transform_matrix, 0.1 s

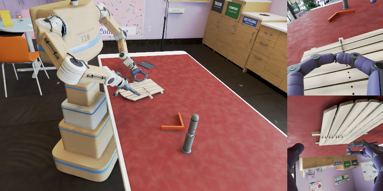R 392 -58 107, 24 72 -65, -87 45 18, 110, tips 0 -64 146, 0 63 147. L 419 144 65, 71 -67 -22, -70 -67 -23, 1, tips 0 10 130, 0 -8 131. Base. Camera 693 -1058 758, -18 81 -56, 97 25 6
right matrix: -0.427 -0.872 0.239 0.392 -0.520 0.453 0.724 -0.058 -0.740 0.185 -0.647 0.107; gripper: 0.110; thumb: 0.000 -0.064 0.146; index: 0.000 0.063 0.147
left matrix: -0.003 -0.703 0.711 0.419 -0.323 -0.672 -0.666 0.144 0.946 -0.232 -0.225 0.065; gripper: 0.001; thumb: 0.000 0.010 0.130; index: 0.000 -0.008 0.131
base: 0.000 0.000 0.000

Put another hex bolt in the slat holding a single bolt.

right matrix: -0.427 -0.872 0.239 0.392 -0.521 0.453 0.724 -0.058 -0.739 0.185 -0.648 0.107
left matrix: 0.057 -0.696 0.716 0.422 -0.219 -0.709 -0.671 0.134 0.974 -0.119 -0.192 0.065; gripper: 0.000; thumb: 0.000 0.005 0.127; index: 0.000 -0.002 0.128
